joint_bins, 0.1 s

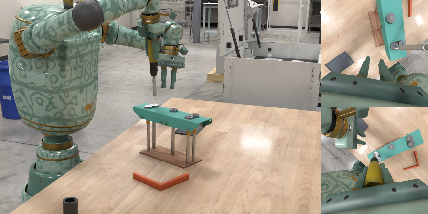R joints 119 24 -87 100 146 -104 56, 438 -31 375, -1 20 -98, 81 -57 -13, 34. L joints 79 34 -63 110 122 -117 63, 457 91 235, 3 -26 -97, -75 -65 15, 26. Torso joints 306. Base. Camera 1033 -1607 635, -32 91 -26, 94 34 1

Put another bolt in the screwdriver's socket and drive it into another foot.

133 116 122 118 134 120 131 56 125 135 126 127 122 138 148 60 128 128 128 128
